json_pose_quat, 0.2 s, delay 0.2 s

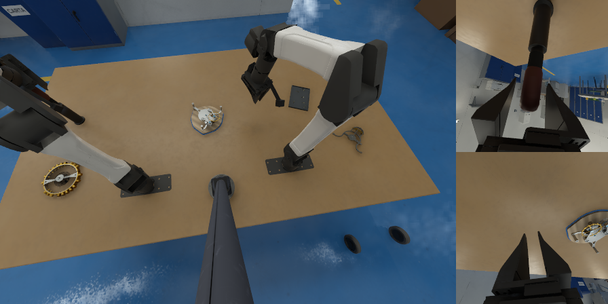R 326 -203 111, 19 11 -98, -49 87 0, 23. L 422 629 184, 55 49 -67, -66 75 0, 58. Camera -103 -9 621, 38 -6 -92, -15 -99 0
{"right": {"position": [0.326, -0.203, 0.111], "rotation": [0.106, -0.253, 0.961, 0.028], "gripper": 0.023}, "left": {"position": [0.422, 0.629, 0.184], "rotation": [0.379, -0.324, 0.855, 0.145], "gripper": 0.058}}

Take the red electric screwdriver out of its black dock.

{"right": {"rotation": [0.105, -0.253, 0.961, 0.028]}, "left": {"position": [0.427, 0.634, 0.179], "rotation": [0.383, -0.323, 0.853, 0.147]}}
